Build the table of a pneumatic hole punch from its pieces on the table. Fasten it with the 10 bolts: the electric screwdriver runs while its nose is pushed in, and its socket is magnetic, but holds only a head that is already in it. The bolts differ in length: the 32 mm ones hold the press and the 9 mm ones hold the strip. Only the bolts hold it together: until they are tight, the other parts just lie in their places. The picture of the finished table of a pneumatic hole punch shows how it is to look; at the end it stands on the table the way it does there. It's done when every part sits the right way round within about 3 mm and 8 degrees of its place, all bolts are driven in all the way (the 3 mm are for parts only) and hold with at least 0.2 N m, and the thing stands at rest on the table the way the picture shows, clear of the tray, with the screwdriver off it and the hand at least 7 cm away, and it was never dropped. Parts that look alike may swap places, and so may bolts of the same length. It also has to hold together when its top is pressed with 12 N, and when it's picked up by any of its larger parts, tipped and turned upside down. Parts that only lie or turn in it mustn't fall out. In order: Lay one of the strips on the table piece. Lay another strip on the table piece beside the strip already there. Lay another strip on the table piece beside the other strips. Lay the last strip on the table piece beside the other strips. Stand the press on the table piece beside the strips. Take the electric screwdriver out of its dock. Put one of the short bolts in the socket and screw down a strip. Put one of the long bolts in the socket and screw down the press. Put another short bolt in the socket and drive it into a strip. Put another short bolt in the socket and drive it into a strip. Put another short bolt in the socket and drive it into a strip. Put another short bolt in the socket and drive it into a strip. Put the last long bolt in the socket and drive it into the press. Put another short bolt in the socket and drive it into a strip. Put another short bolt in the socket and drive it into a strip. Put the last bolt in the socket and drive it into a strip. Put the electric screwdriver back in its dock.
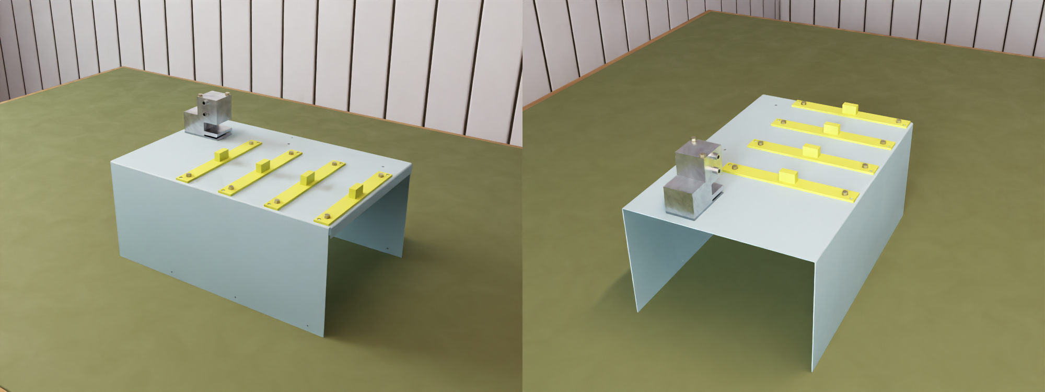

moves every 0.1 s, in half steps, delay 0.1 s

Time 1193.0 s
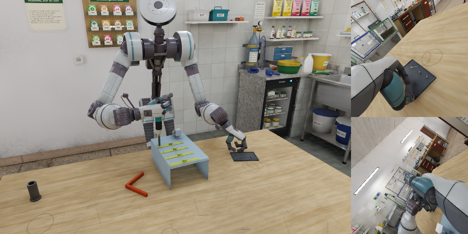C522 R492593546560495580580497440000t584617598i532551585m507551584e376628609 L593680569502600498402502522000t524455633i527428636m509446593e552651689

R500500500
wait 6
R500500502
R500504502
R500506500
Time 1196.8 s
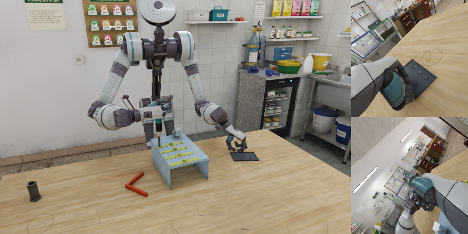C522 R492596546560497580580497440000t584617598i532551585m507551585e376628610 L593679569502600498402502522000t524455633i527428636m509446593e552651689

R500506498
hold
hold
hold
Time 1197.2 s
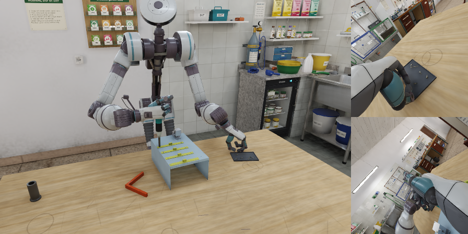C522 R492596546560497580580497440000t584617598i532551585m507551585e376628609 L593679569502600498402502522000t524455633i527428636m509446593e552651689

R498508498
hold
R500506498i500502493
hold
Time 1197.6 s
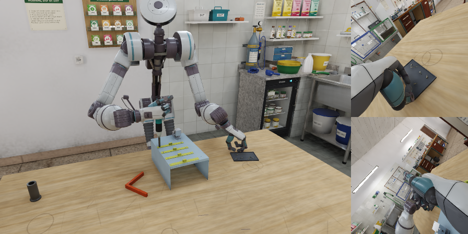C522 R492596546560498580580497440000t584617598i532551585m507550585e376628609 L593679569502600498402502522000t524455633i527428636m509446593e552651689

hold
R498508498
hold
R500508498502500498500
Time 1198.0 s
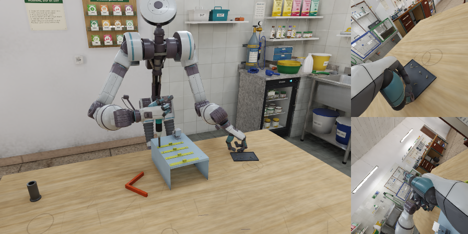C522 R492596546560498580580497440000t584617598i532551585m507550585e376628609 L593679569502600498402502522000t524455633i527428636m509446593e552651689

R500506498
hold
Re588564539
hold
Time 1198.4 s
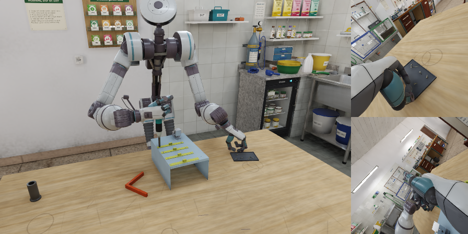C522 R492596546560498580580497440000t584617598i532551585m507550585e376628610 L593679569502600498402502522000t524455633i527428636m509446593e552651689

R502512500
hold
R498506496
R498506498
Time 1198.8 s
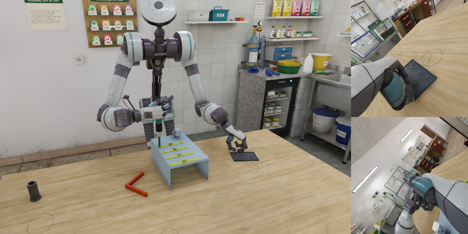C522 R492596546560498580580497440000t585617598i532551585m507550585e387636614 L593679569502600498402502522000t524455633i527428636m509446593e553651689

hold
L502502500
hold
hold
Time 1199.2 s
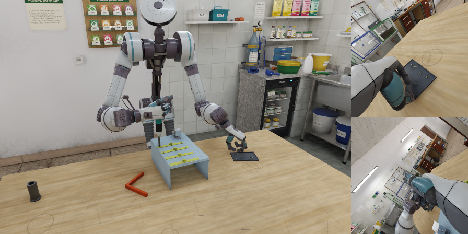C522 R492596546560498580580497440000t585617598i532551585m507550584e387636614 L593679569502600498402502522000t524455633i527428636m509446593e552651689

hold
hold
R500508498
hold
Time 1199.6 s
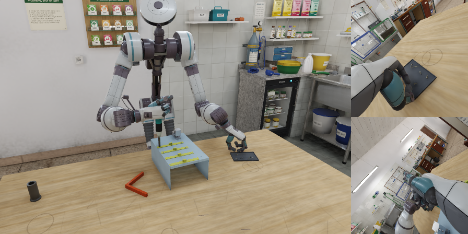C522 R492596546560498580580497440000t585617598i532551585m507550585e387636614 L593680569502600498402502522000t524455633i527428636m509446593e552651689

hold
hold
hold
hold
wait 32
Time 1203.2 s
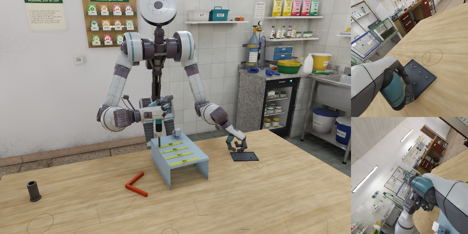C522 R492596546560498580580497440000t585617598i532551585m507550585e387636614 L593680569502600498402502522000t524455633i527428636m509446593e552651689

hold
R500506498 L500502498
R500504498 L500502496500498500500
R500502498 L499504490
